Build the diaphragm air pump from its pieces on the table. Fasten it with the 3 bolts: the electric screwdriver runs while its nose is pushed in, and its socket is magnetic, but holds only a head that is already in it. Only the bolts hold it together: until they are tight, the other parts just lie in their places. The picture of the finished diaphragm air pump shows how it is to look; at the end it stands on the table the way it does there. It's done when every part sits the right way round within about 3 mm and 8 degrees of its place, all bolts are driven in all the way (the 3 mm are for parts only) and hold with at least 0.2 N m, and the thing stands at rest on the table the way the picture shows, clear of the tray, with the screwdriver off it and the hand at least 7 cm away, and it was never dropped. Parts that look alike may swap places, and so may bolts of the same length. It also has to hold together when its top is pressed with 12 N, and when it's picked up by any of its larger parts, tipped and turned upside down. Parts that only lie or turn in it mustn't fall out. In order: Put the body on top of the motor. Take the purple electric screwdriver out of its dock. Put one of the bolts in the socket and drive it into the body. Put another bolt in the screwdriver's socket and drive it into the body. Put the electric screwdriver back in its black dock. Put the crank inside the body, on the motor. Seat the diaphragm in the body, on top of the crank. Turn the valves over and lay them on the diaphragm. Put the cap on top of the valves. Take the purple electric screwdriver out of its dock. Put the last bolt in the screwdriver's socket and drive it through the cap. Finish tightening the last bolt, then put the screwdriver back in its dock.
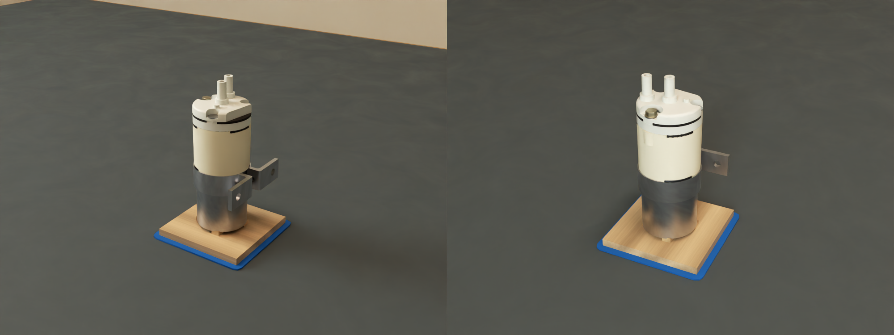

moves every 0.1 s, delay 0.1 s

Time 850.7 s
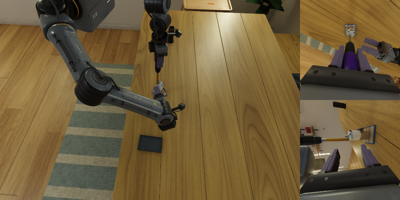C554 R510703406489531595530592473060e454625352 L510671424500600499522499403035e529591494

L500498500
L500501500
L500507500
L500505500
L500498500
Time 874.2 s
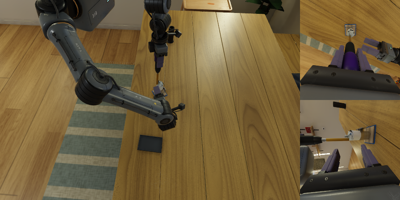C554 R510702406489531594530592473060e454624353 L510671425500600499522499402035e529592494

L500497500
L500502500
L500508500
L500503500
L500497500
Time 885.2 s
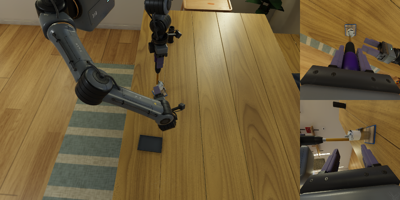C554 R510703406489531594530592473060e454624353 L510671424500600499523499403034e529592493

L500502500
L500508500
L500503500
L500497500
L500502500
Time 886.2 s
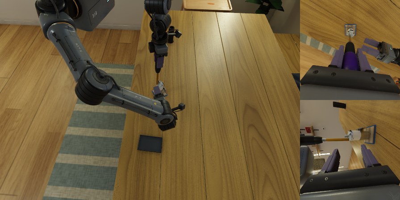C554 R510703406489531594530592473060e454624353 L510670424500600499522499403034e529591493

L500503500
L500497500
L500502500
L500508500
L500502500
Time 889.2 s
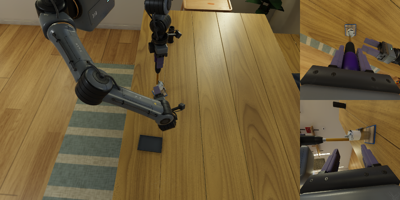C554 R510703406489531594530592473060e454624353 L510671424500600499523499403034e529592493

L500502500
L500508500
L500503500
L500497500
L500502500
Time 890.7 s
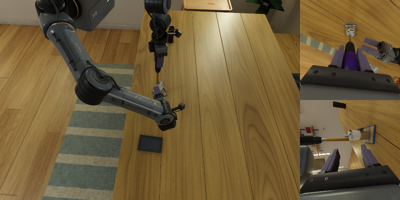C554 R510703406489531595530592473060e454624353 L510670425500600499522499402034e529591494

hold
L500500500
L500504500
L500508500
L500504500
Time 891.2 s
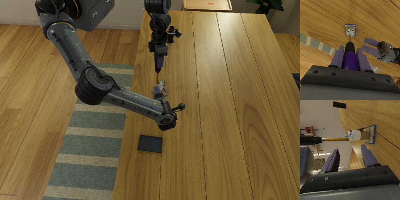C554 R510702406489531594530592473060e454624353 L510671425500600499522499402035e529591494

L500497500
L500501500
L500508500
L500504500
L500497500
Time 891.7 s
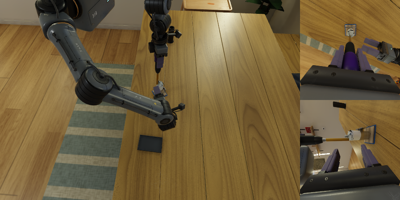C554 R510703406489531594530592473060e454624353 L510671424500600499523499403034e529592494

L500501500
L500508500
L500503500
L500497500
L500502500
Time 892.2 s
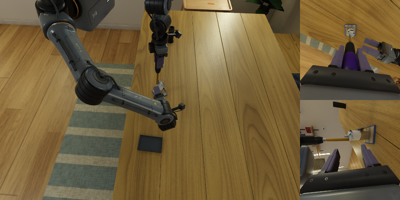C554 R510703406489531594530592473060e454624353 L510671424500600499523500403034e529592493

L500508500
L500503500
L500497500
L500502500
L500508500
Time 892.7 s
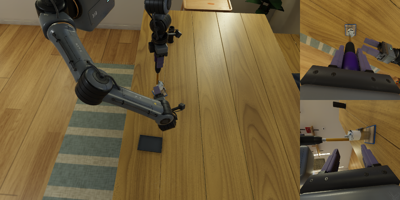C554 R510703406489531594530592473060e454624353 L510670424500600499522499403034e529591493

L500503500
L500497500
L500501500
L500508500
L500504500
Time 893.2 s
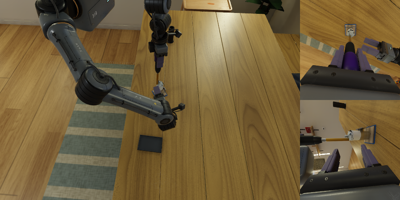C554 R510703406489531595530592473060e454624353 L510671424500600499522499402034e529592493

L500497500
L500501500
L500508500
L500503500
L500497500
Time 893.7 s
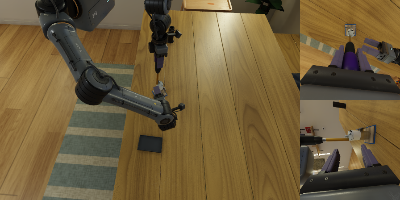C554 R510703406489531594530592473060e454624353 L510671424500600499523499403034e529592493

L500502500
L500508500
L500503500
L500497500
L500501500
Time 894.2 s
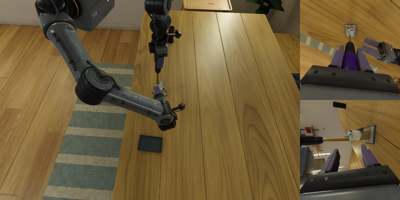C554 R510703406489531594530592473060e454624353 L510671424500600499523500403034e529592493

L500508500
L500504500
L500497500
L500501500
L500508500
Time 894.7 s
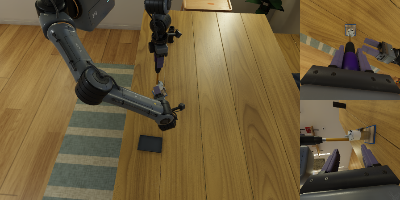C554 R510703406489531594530592473060e454624353 L510670424500600499523499403034e529591493

L500503500
L500497500
L500501500
L500508500
L500504500
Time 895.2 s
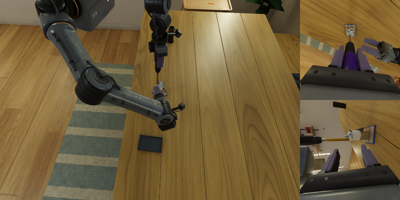C554 R510703406489531594530592473060e454624353 L510671424500600499522499402034e529592493

L500497500
L500501500
L500508500
L500503500
L500497500
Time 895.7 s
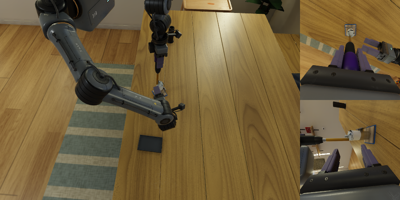C554 R510703406489531594530592473060e454624353 L510671424500600499523499403034e529592493

L500501500
L500508500
L500504500
L500497500
L500501500
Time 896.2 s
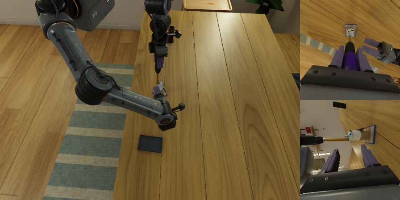C554 R510703406489531594530592473060e454624353 L510671424500600499523500403034e529592493

L500508500
L500503500
L500497500
L500501500
L500508500
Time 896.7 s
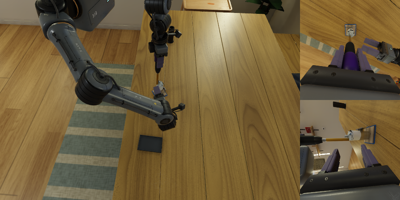C554 R510703406489531594530592473060e454624353 L510670424500600499522499403035e529592493

L500504500
L500497500
L500501500
L500508500
L500503500
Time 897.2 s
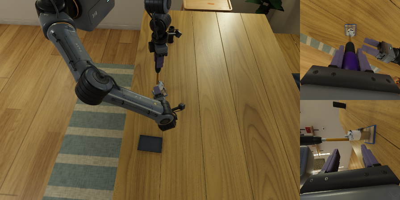C554 R510703406489531595530592473060e454624353 L510671424500600499522499402035e529592493

L500497500
L500502500
L500508500
L500503500
L500497500
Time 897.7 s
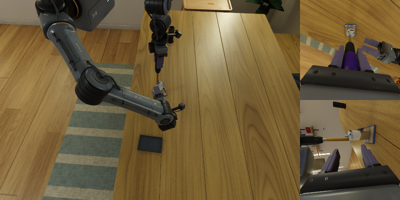C554 R510703406489531594530592473060e454624353 L510671424500600499523499403034e529592493

L500501500
L500508500
L500504500
L500497500
L500501500
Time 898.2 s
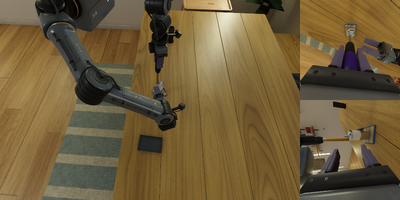C554 R510703406489531594530592473060e454624353 L510671424500600499523500403034e529592493

L500508500
L500503500
L500497500
L500501500
L500508500
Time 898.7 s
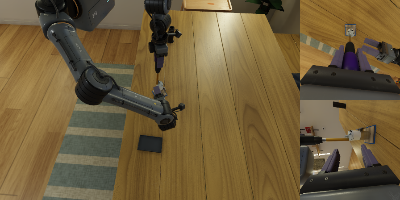C554 R510703406489531594530592473060e454624353 L510670424500600499522499403034e529591493

L500504500
L500497500
L500496500
hold
hold
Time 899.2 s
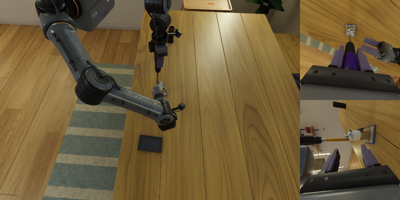C554 R510703406489531595530592473060e454624353 L510670424500600499522499402034e529591494

hold
L500500500
L500504500
L500508500
L500504500
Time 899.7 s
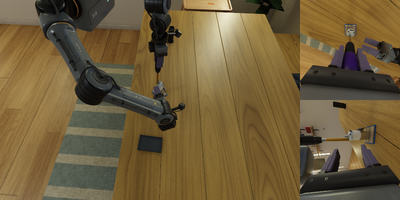C554 R510702406489531594530592473060e454624353 L510671425500600499522499402034e529591494

L500497500
L500501500
L500508500
L500503500
L500497500
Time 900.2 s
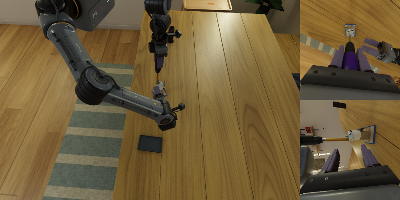C554 R510703406489531594530592473060e454624353 L510671424500600499523499403034e529592493

L500502500
L500508500
L500503500
L500497500
L500502500
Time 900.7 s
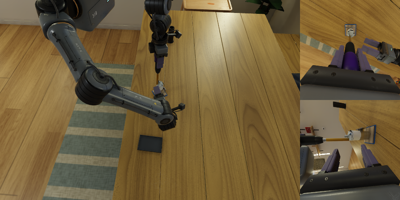C554 R510703406489531594530592473060e454624353 L510671424500600499523500403034e529592493

L500508500
L500503500
L500497500
L500501500
L500508500
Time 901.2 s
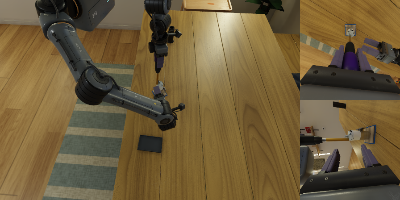C554 R510703406489531594530592473060e454624353 L510670424500600499522499403034e529591493

L500504500
L500497500
L500501500
L500508500
L500503500
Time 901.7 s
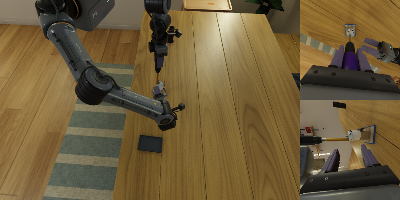C554 R510703406489531595530592473060e454624353 L510671424500600499522499402034e529592493

L500497500
L500502500
L500508500
L500503500
L500497500
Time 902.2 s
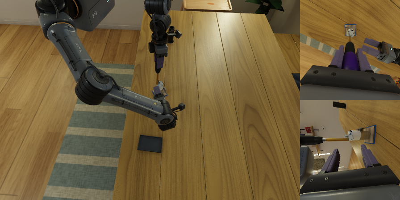C554 R510703406489531594530592473060e454624353 L510671424500600499523499403034e529592493

L500501500
L500508500
L500504500
L500497500
L500501500
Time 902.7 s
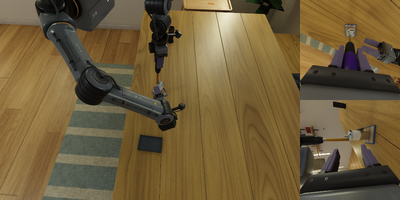C554 R510703406489531594530592473060e454624353 L510671424500600499523500403034e529592493

L500508500
L500503500
L500497500
L500501500
L500508500
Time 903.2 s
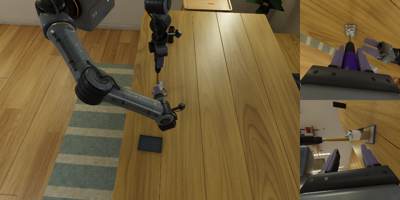C554 R510703406489531594530592473060e454624353 L510670424500600499522499403034e529591493

L500504500
L500497500
L500501500
L500508500
L500503500
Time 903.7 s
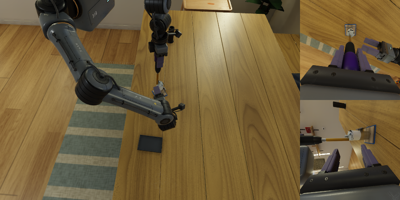C554 R510703406489531595530592473060e454624353 L510671424500600499522499402034e529592493

L500497500
L500501500
L500508500
L500504500
L500497500
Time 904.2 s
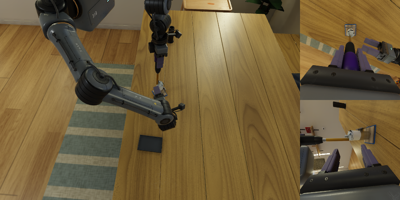C554 R510703406489531594530592473060e454624353 L510671424500600499522499403034e529592493

L500501500
L500508500
L500503500
L500497500
L500501500
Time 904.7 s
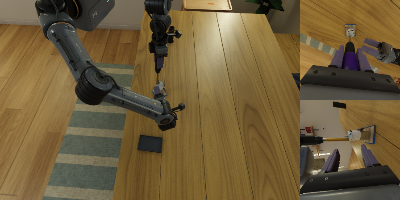C554 R510703406489531594530592473060e454624353 L510671424500600499523500403034e529592493

L500508500
L500504500
L500497500
L500501500
L500508500
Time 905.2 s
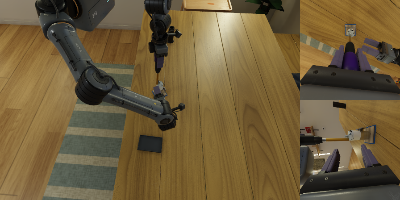C554 R510703406489531594530592473060e454624353 L510670424500600499522499403034e529591493

L500503500
L500497500
L500501500
L500508500
L500504500
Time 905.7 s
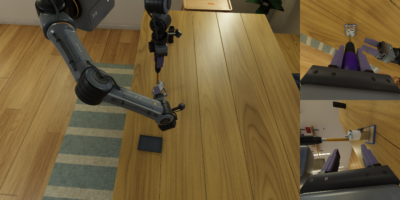C554 R510703406489531594530592473060e454624353 L510671424500600499522499402034e529592493

L500497500
L500501500
L500508500
L500503500
L500497500
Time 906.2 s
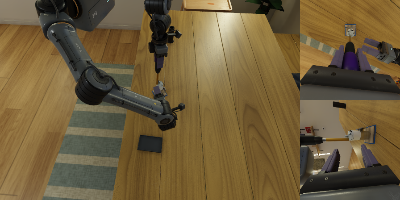C554 R510703406489531594530592473060e454624353 L510671424500600499522499403034e529592493

L500501500
L500508500
L500504500
L500497500
L500501500
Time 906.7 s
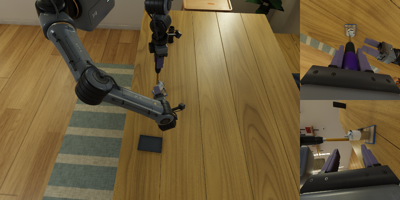C554 R510702406489531594530592473060e454624353 L510671424500600499523500403034e529592493

L500508500
L500503500
L500497500
L500502500
L500508500
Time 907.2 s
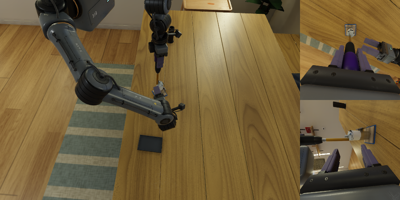C554 R510703406489531594530592473060e454624353 L510670424500600499522499403034e529591493

L500503500
L500497500
L500496500
hold
L500499500
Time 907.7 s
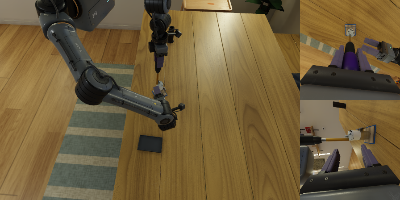C554 R510703406489531595530592473060e454624353 L510670424500600499522499402034e529591494

hold
Le499496501
hold
hold
hold
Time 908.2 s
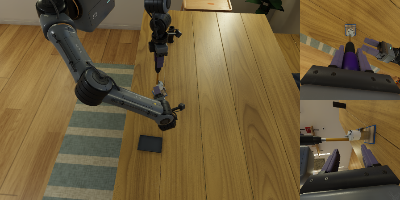C554 R510703406489531594530592473060e454625352 L510670425500600499522499403034e529590494

hold
hold
hold
hold
hold
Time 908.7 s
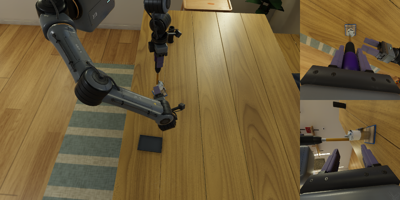C554 R510703406489531595530592473060e454624352 L510670425500600499522499402034e529590494

hold
hold
hold
hold
hold
